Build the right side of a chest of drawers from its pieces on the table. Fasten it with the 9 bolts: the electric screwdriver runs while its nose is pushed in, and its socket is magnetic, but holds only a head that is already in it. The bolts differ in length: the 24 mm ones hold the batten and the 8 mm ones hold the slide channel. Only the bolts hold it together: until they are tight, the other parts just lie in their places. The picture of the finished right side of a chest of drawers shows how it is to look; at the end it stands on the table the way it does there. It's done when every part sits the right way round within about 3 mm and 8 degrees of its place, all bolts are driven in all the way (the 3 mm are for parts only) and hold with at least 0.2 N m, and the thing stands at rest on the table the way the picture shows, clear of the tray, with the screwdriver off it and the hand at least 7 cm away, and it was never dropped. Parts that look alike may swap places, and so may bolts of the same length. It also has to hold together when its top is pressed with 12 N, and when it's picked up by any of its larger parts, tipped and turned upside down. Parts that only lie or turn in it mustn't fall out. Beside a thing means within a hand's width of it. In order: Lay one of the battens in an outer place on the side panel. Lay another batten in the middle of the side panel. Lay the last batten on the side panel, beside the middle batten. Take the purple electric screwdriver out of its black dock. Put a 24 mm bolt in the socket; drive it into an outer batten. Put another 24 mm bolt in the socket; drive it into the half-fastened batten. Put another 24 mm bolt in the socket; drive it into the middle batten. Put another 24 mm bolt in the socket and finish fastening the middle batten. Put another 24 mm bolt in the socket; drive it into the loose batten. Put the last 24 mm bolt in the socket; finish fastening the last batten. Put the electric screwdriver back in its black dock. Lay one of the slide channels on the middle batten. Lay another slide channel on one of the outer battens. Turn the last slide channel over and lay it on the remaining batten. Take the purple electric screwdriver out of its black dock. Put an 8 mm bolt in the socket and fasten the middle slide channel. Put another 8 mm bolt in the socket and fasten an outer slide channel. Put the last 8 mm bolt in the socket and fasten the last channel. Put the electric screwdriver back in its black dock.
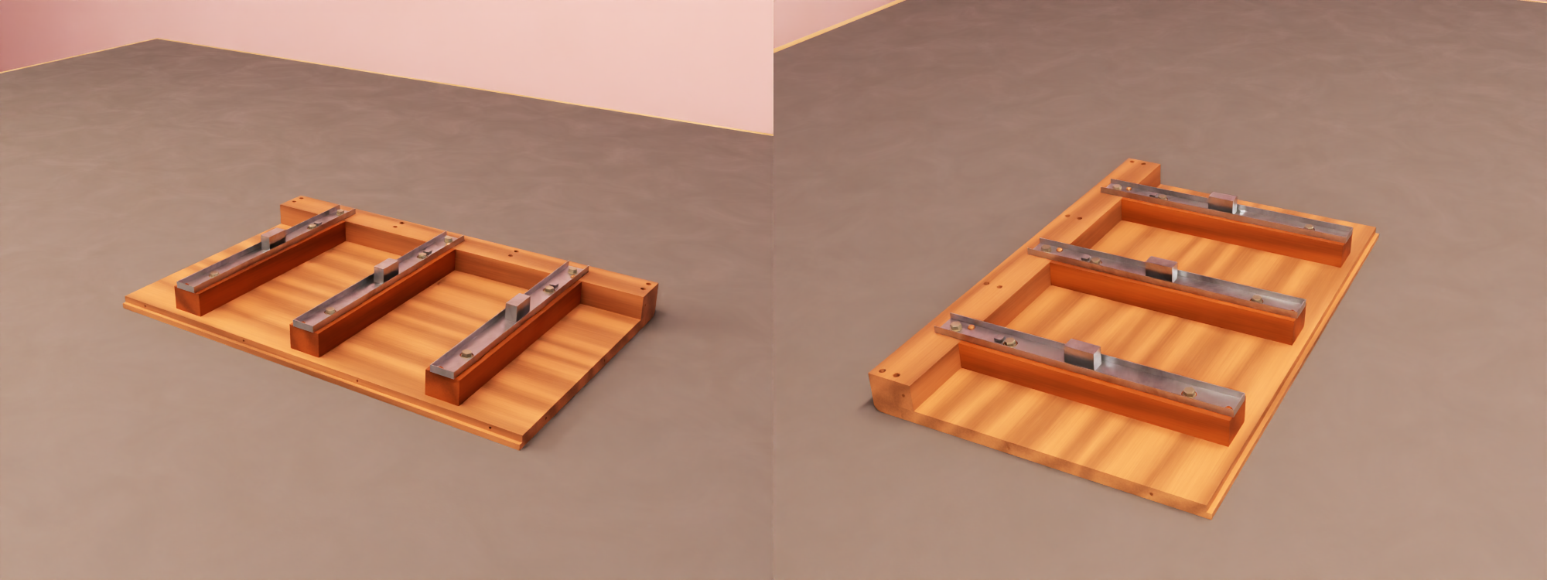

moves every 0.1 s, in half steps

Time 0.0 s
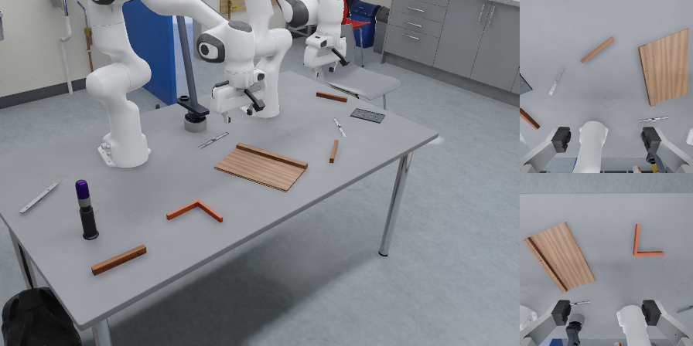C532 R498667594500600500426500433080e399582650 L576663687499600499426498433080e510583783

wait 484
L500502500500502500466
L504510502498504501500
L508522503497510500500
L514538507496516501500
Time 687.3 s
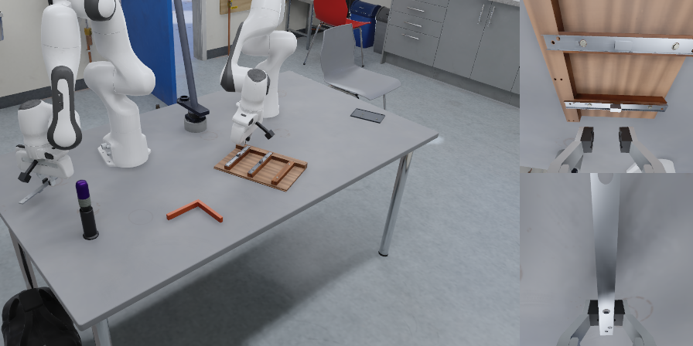C532 R337734590502600498404503529015e378587627 L503725658487599507457501410028e523592735

R575444467485508476500 L545468506511490546500
R582448463482506473500 L545464503506486553500
R586452465484504472500 L544462502499484557500
R594458469486502472500 L543464500490482559500
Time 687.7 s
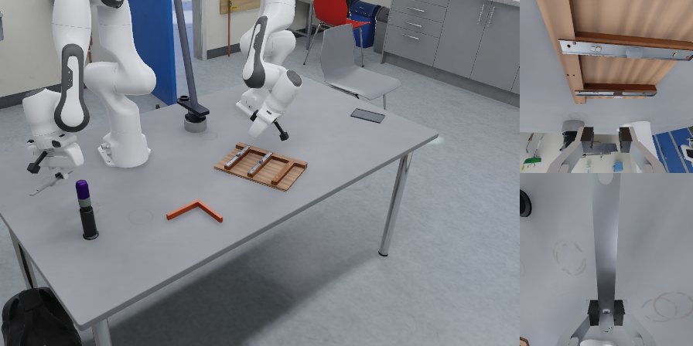C532 R355722583520597485409524533015e381582645 L514718660450586509467490406028e531590738

R601462473489502472500 L541464499484480558500
R603472482494498471500 L545466500476476558500
R604480492498494473500 L547466502469472556500
R606486504503492473500 L548464501460466555500
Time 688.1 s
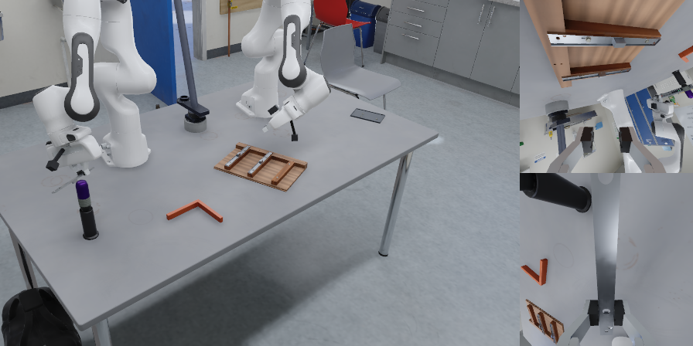C532 R376716579538590481415543531015e383581655 L522710660421559485491465407028e539590741

R610488511506490474500 L548462498452462552500
R611492512508488475500 L548462498447458546500
R612494514509484477500 L544466496449458539500
R609494517511484480500 L530472492457462529500
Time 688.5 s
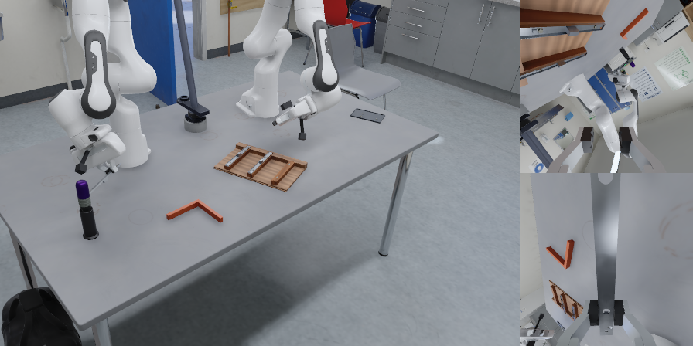C532 R399714582554583489421555527015e383581656 L532703659417519447531438428028e546591744

R606492519511484480500 L515480487466470522500e518510490
R606490525511484480500 L501486483478480514500
R606488530513484478500 L494492484487486509500
R605484542516486478500 L488496486
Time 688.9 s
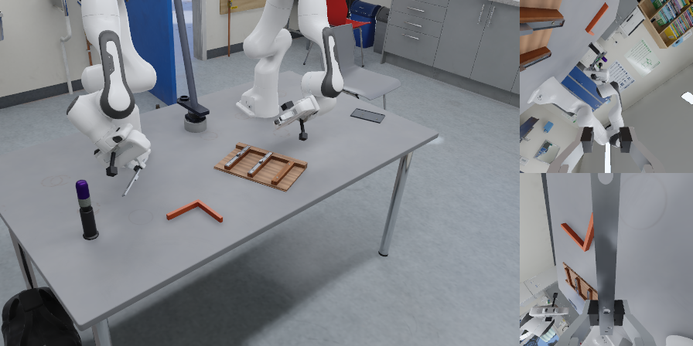C532 R421712587566575503426563523015e385581654 L533699656426500432548430448028e549593742

R601482553516486478500 L488500492498498501500
R592480561514488480500 L493500495
R586480566514486480500
R586478572516484481500
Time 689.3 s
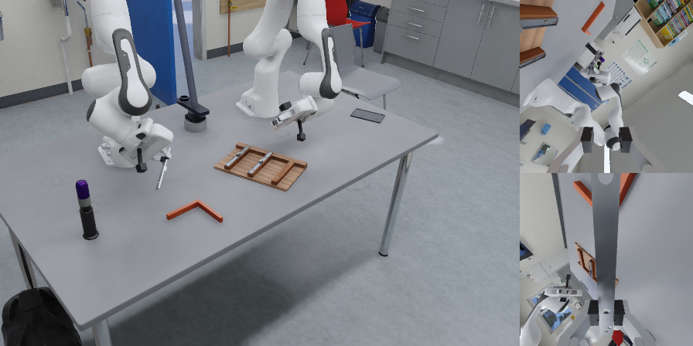C532 R440708598575564517434571524015e385581656 L531699654427499432549430449028e549593741

R585476574516484481500
R585476574517484483500
R585476574520482483500
R584480570518482484500
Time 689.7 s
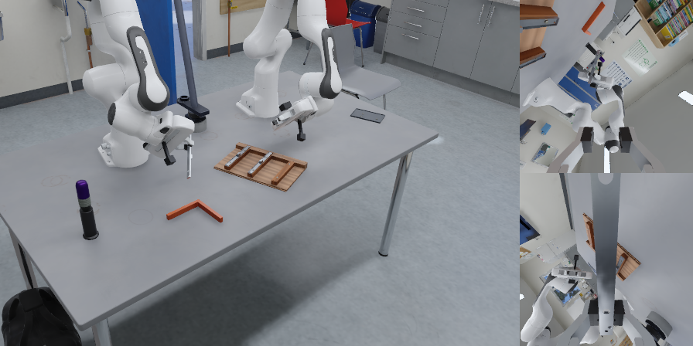C532 R456704612578554531438575526015e386581657 L531699655427499432549430448028e549593741

R585482564518484484500
R588482559521484485500
R592480558522484486500
R591480556522486486500
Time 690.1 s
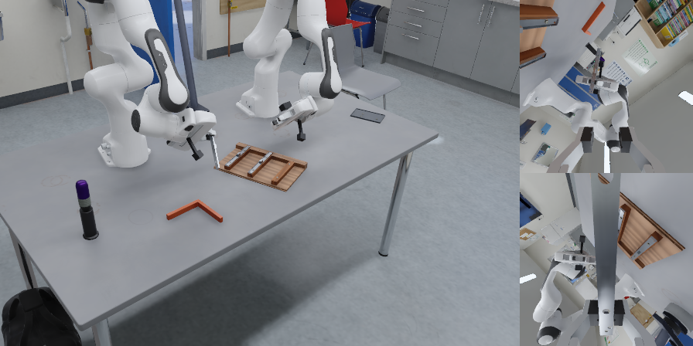C532 R476700626578538550443577530015e394581651 L531699655427499432549430448028e549593741

R591482556522490486500
R592480558525492486500
R596476560528492486500
R597478557528492486500
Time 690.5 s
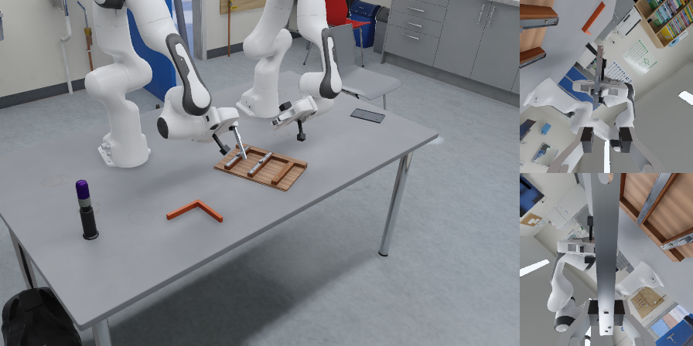C532 R495695638576521561448575540015e406583645 L531699655427499432549430448028e549593741

R591482553525492486500
R575486544524496488500
R557488533518498490500
R541490523513498494500
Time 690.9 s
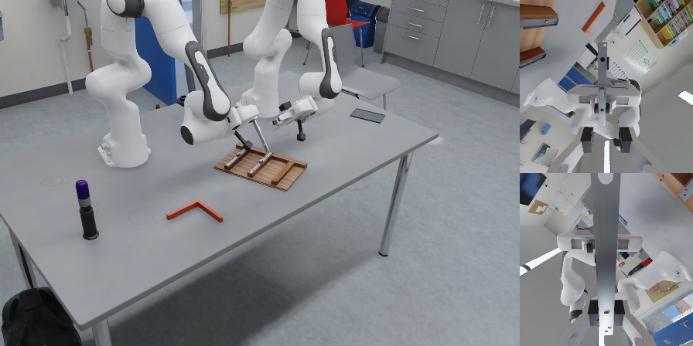C532 R511692648574505567451572549015e417587639 L531699655427499432549430448028e549593741

R527494516507500496500 L500500500
R514498507
R504500502502500499500
R502500499
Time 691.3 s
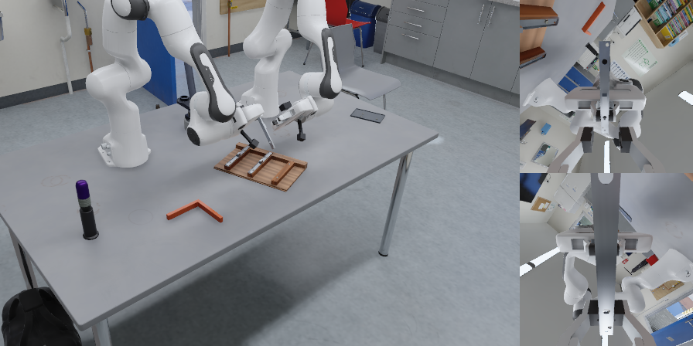C532 R514691650574501567452571552015e419588639 L531699655427499432549430448028e549593741

hold
hold
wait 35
L499500498
L493502495
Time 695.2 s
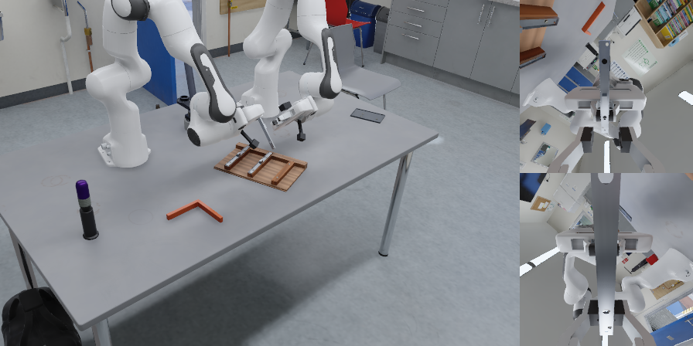C532 R514691650574501567452571552015e419589638 L531699654427499432549430448028e549593741

L489502491
L481502484498502501500
L478504477
L473504475
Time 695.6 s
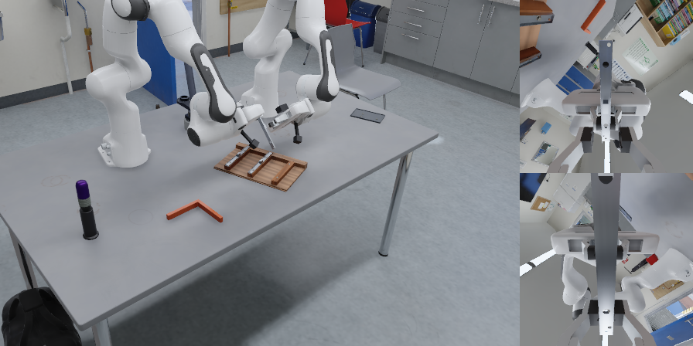C532 R514691650574501567452571552015e419589638 L527700651426498433549430448028e549594739

L475502477499500498500
L476502478
L477502480500500500500
L481500484
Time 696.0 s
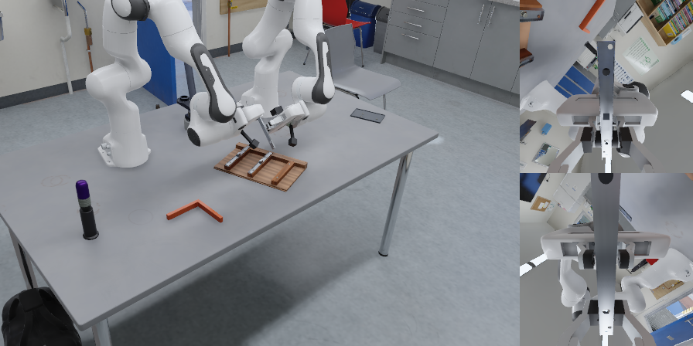C532 R514691650574501567452571552015e419589638 L522701646426498433549429449028e548595736

L484500487
L488500489
L492500494500500500472
L497498497
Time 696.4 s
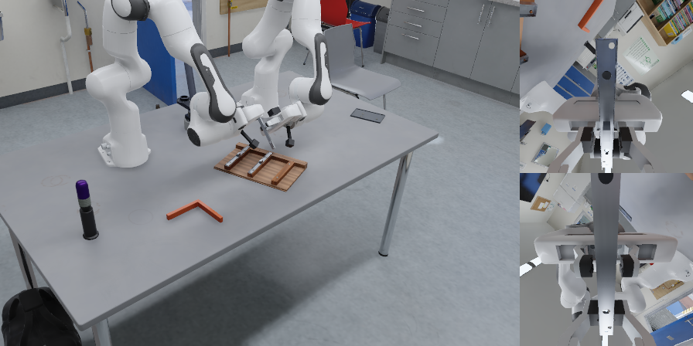C532 R514691650574501567452571552015e419589638 L520701644426497433549429449026e548596735

hold
hold
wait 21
R500500500500500500514
R500500500500500500513
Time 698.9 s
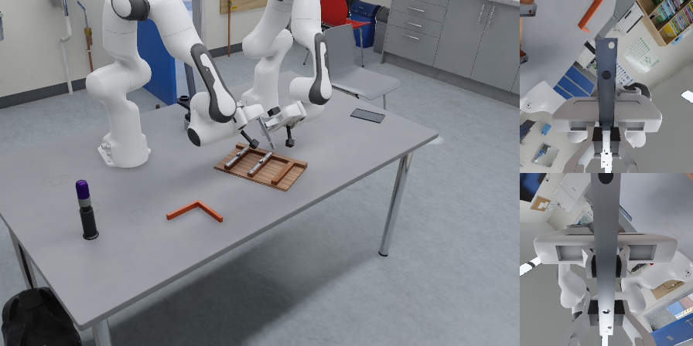C532 R514691650574501567452571552015e420589638 L520700644426498433549429449007e547596735

hold
hold
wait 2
R499500498
R493498495
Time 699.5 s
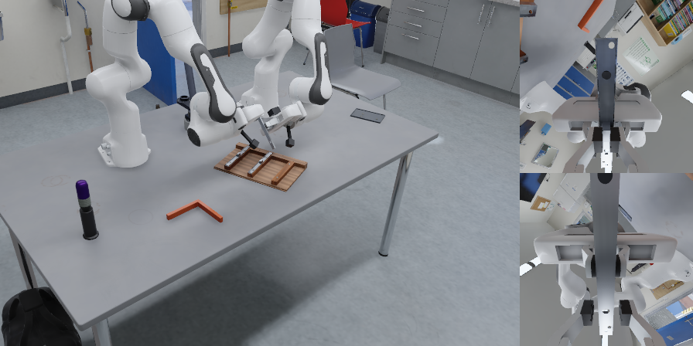C532 R514691650574501567452571552028e420589638 L520700644426498433549429449007e547596735

R484496487
R473494478
R461494467497500500540 L500502500500502497500
R448492452493500501540 L500504500500504494500
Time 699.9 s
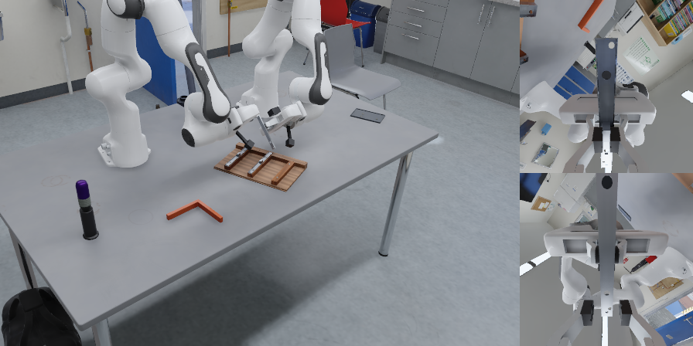C532 R509690646574501567452572551029e416587639 L520701644426498433548429448007e547596735

R439492439487500503540 L503506497501508489500
R437494433483500504527 L507508496500516479500
R437496427477500504500 L512514495498526467500
R437498415473498505500 L515522493496538453500
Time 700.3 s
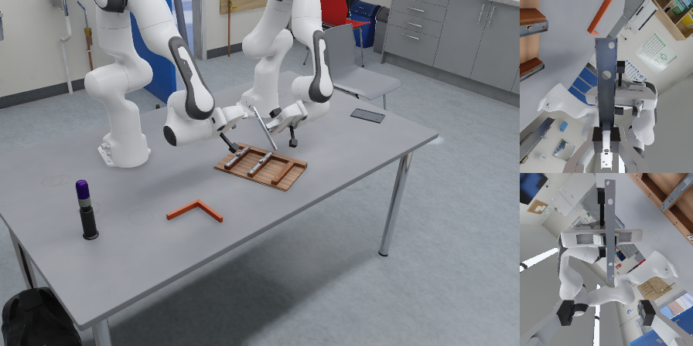C532 R496689632574511566451576543070e407584641 L522703644419509442531423444007e547596735

R434498409470498508500 L516528491494546444500
R433500407468498509500 L521528490493550440500
R433500410467498510500 L521528490492552438500
R434498412468498512500 L525530489489554435500
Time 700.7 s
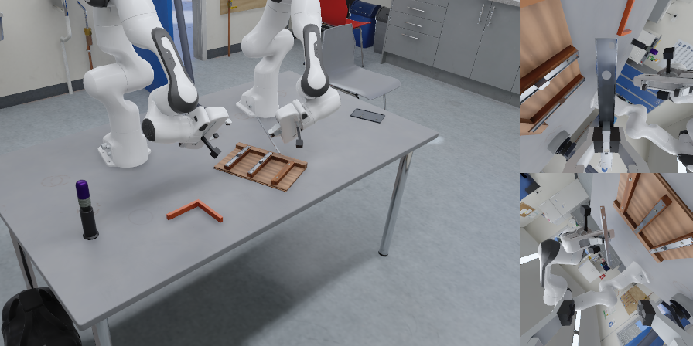C532 R484689616573527563447580527070e398582643 L525708642414538467485418446007e545597732

R434496412468498512500 L525530489489554435500
R433496410468498512500 L525530489488554437500
R431496411468498515500 L524528488486554438500
R432494416469496516500 L524530488486556438500
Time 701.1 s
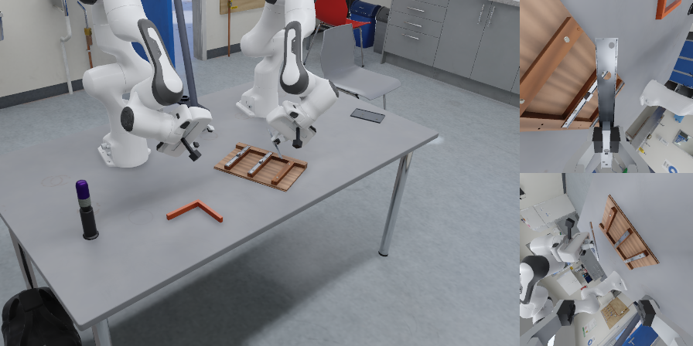C532 R468688596568549554439579506070e393582646 L532714639435576496427437474007e540597729

R429494418469496516500 L525530486485556439500
R422494419468496517500 L524530488484554445500
R414494421467496520500 L524530488484552451500
R409496428469496522500 L524532488484552453500
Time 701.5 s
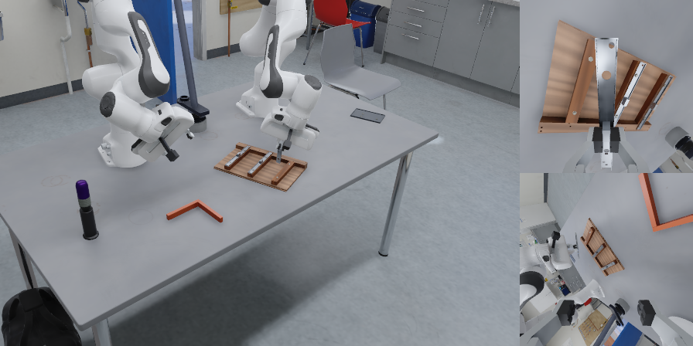C532 R452686579560568542430570487070e389581649 L537720636470595505406470513007e535598726

R408496434471496522500 L521534490486548459500
R410496438474496522500 L516536491490538467500
R411494442474496522500e498500513 L512538495493526477500
R405492442474496525500 L507538499495516485500
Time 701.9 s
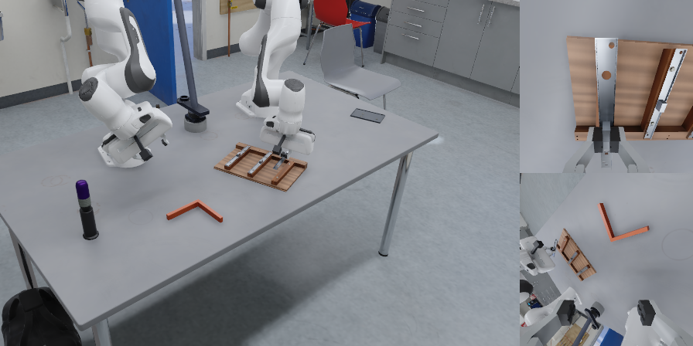C532 R436685568549581531422557475070e387581652 L541726634494600503409493540007e532601722

R400492439474494528500 L506530500496508493500
R398492437475494529500 L501522502499504498500
R403494436478492530500 L503512500
R408496439479492528500
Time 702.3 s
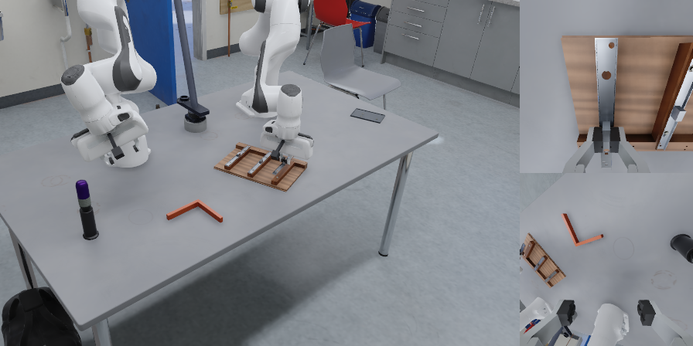C532 R413683555529594515414533462070e386581652 L542732634498600501411498545007e532603720

R412500441482492528500
R412498441482492528500
R419504446484492527500
R432514455487494525500
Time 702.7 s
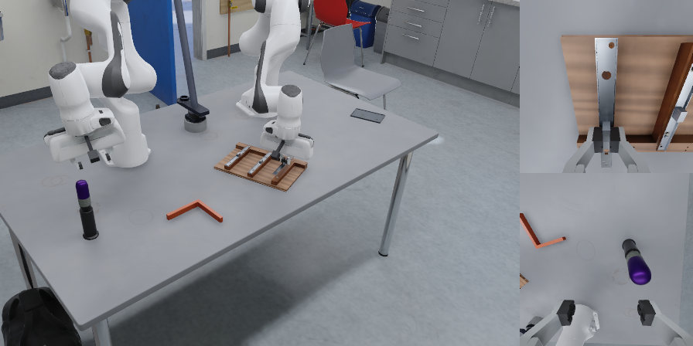C532 R397683544512599506412513454070e387581647 L542732634498600501411498545007e532603720

R450524467490494519500
R468526478495496512500
R481524487
R492520494497500503500
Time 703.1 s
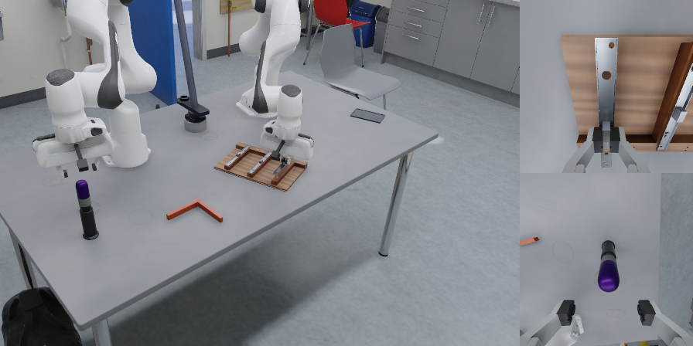C532 R388688538500600501413501451070e388582642 L542732634498600501411498545007e532603720

R497514500
R500506500
hold
hold
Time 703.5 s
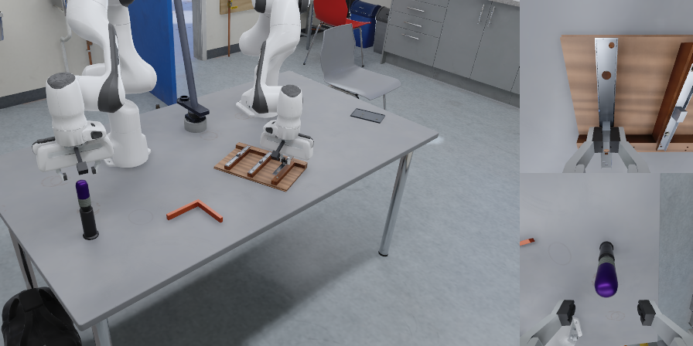C532 R387690538500600500413500451070e388582641 L542732634498600501411498545007e532603720

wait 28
L500502500
L500504500
L498510501
L498514501
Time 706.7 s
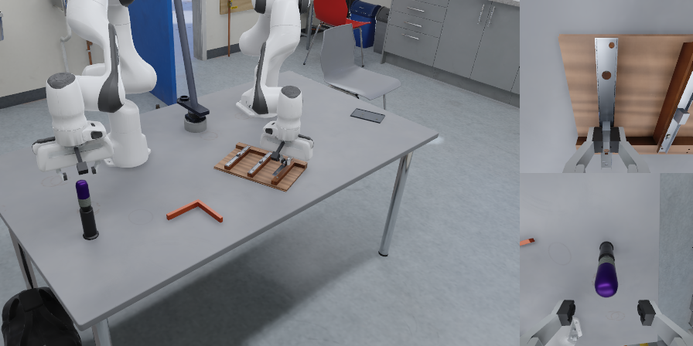C532 R387690538500600500413500451070e388582641 L542733634498600501411498545007e532604719

L498518501502500499500
L500520500
L500518500
L502512499
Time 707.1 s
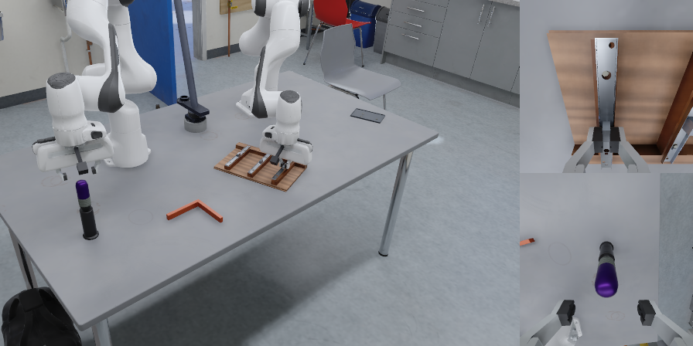C532 R387690538500600500413500451070e388582641 L541737634499600502411498545007e532606717

L500504497
L500502500
hold
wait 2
Le513500502
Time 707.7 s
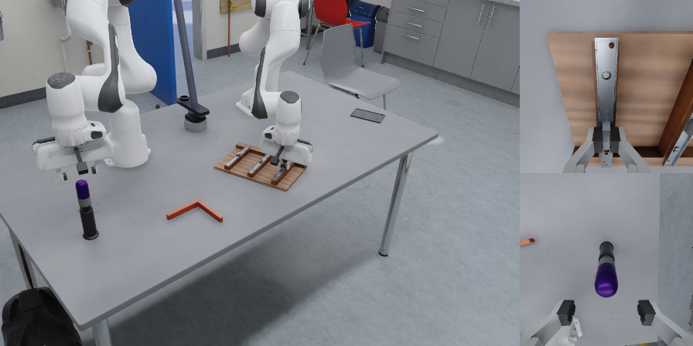C532 R387690538500600500413500451070e388582641 L541737634499600502411498545007e532606717

hold
hold
hold
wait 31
L503500500
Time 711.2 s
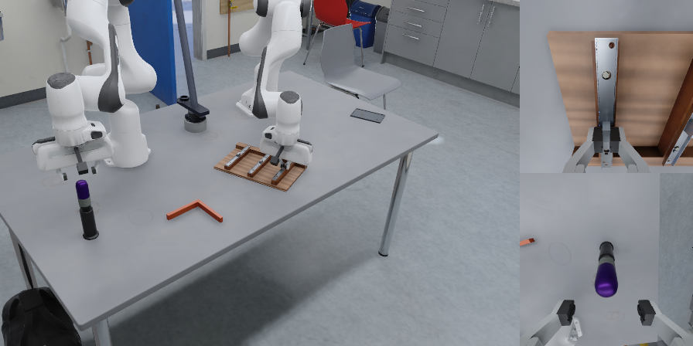C532 R387690538500600500413500451070e388582641 L541737634499600502411498545007e533606717

L503502500
hold
L498504501
L499504498
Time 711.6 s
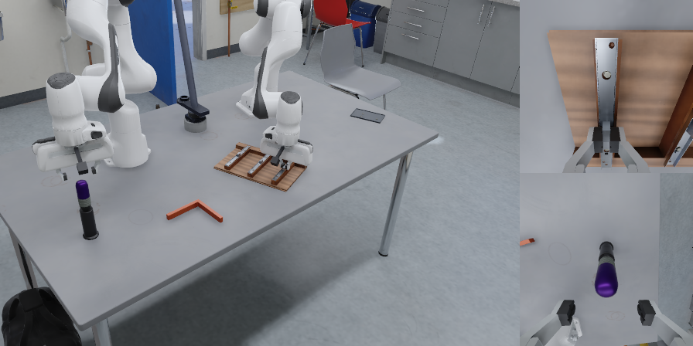C532 R387690538500600500413500451070e388582641 L542738634499600501411498545007e534606717

L500506500
L500506500
hold
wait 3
Le510504499
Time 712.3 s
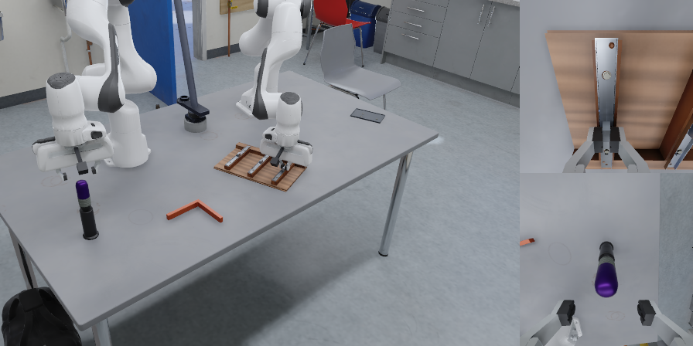C532 R387690538500600500413500451070e388582641 L542738634499600501411498545007e534607716

hold
hold
hold
hold
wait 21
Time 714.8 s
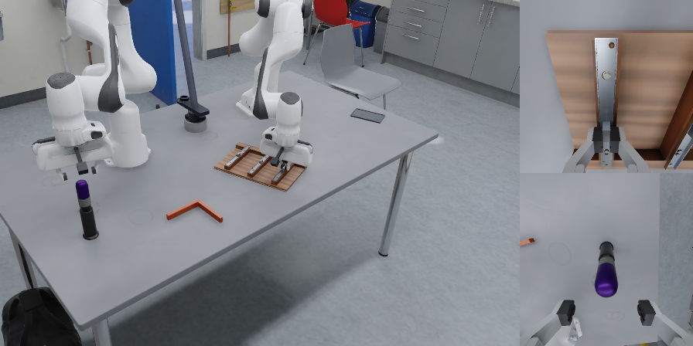C532 R387690538500600500413500451070e388582641 L542739634499600501411498545007e535607717

hold
hold
hold
hold
hold
hold
hold
hold
hold
L498504501
hold
hold
hold
hold
L500504500
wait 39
L498504501
L497504503
hold
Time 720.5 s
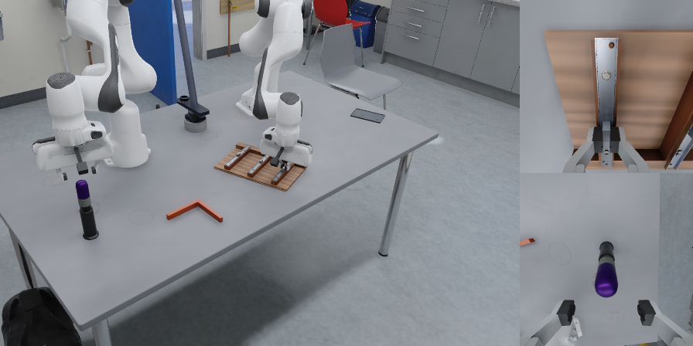C532 R387690538500600500413500451070e388582641 L541739634499600502411498545007e535607717

hold
L500504500
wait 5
Le516502500
hold
hold
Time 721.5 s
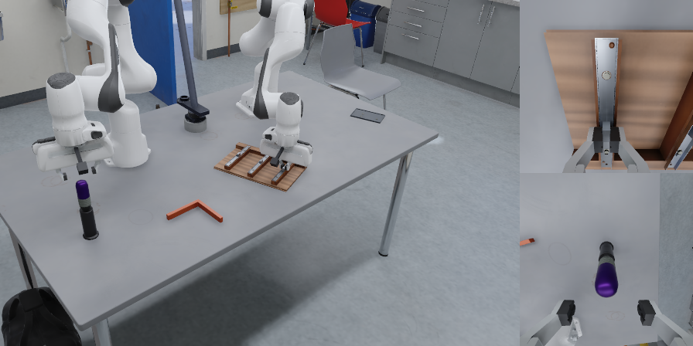C532 R387690538500600500413500451070e388582641 L542739634499600502411498545007e536607717

L500504500
hold
hold
hold
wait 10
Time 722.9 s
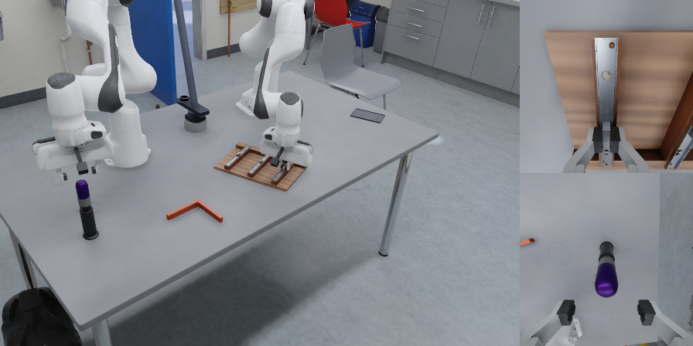C532 R387690538500600500413500451070e388582641 L542739634499600502411498545007e537607717

hold
hold
hold
hold
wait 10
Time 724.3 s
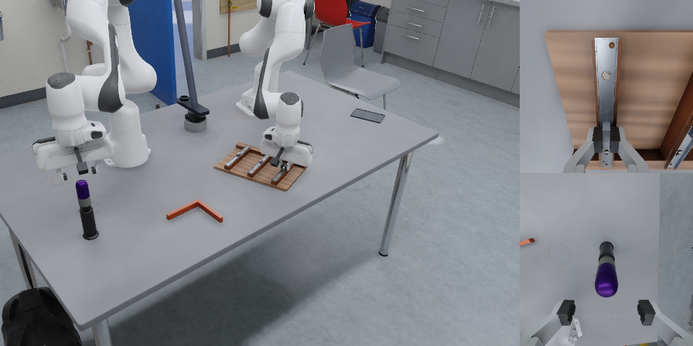C532 R387690538500600500413500451070e388582641 L542739634499600502411498545007e537607717

hold
hold
L500502500
L500502500500500500517
L500500500
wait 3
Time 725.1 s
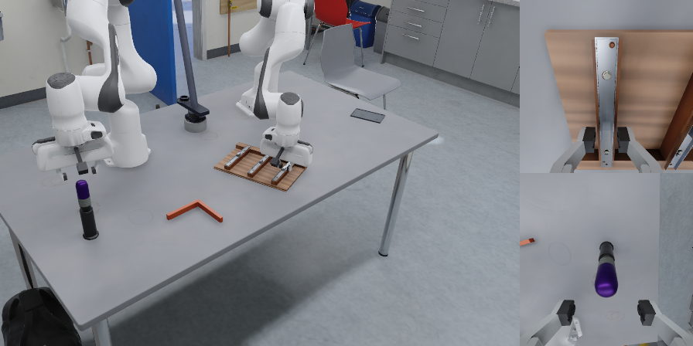C532 R387690538500600500413500451070e388582641 L542739634499600502411498545024e537607717

L500494500
L500486500
L500472500
L500462500
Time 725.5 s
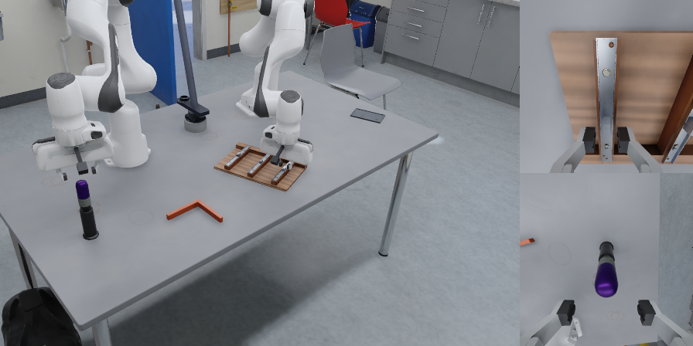C532 R387690538500600500413500451070e388582641 L542736634499600502411498545024e536606718

L500460500
L500468500
L500482500
hold
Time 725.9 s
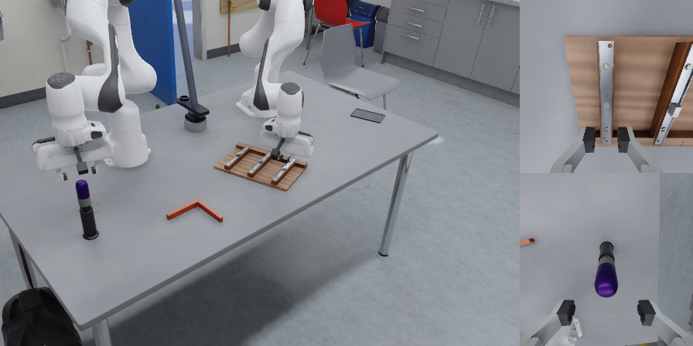C532 R387690538500600500413500451070e388582641 L541729634499600501411498545024e536602722

hold
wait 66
R500502500
R500506500
R500512500501500502500
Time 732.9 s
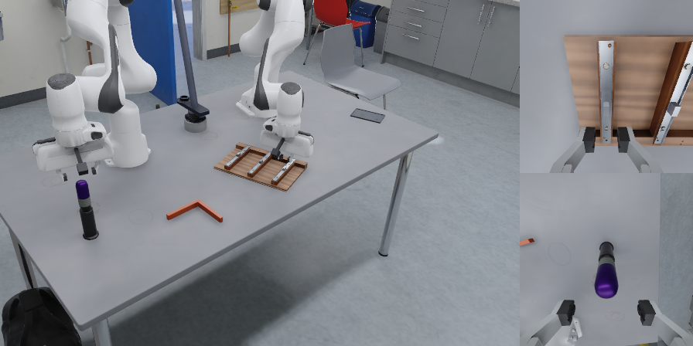C532 R387691538500600500413500451070e388582641 L541729634499600502411498545024e536602722

R498518501
R498526501500500500482
R500536503500500500500
R501542502
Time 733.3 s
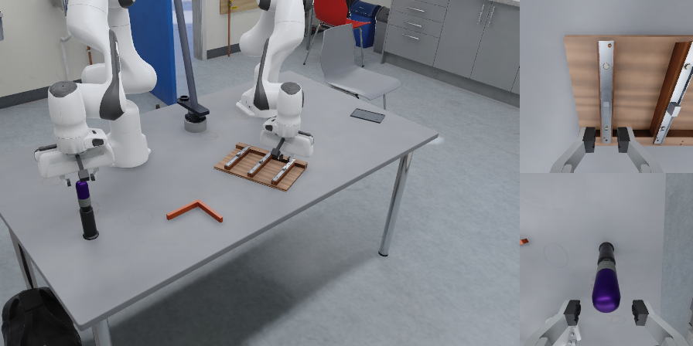C532 R387697538499600501413500451053e388583637 L542729634499600502411498545024e536602722

R500542500
R499538498
R500532500
R501522502
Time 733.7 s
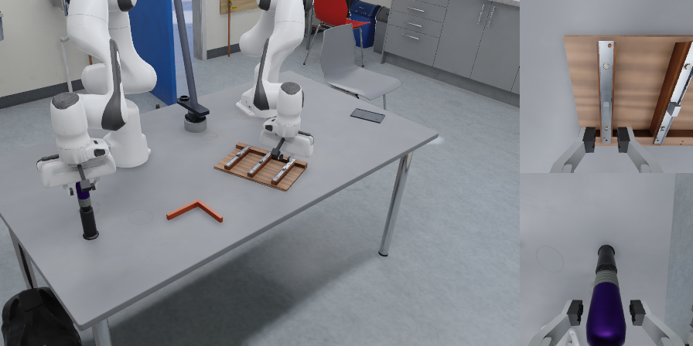C532 R387705538499600501413500451052e390584632 L541729634499600502411498545024e536602722

R500514500
R500506500500500500460
R500502500500500500460
R500500500500500500460
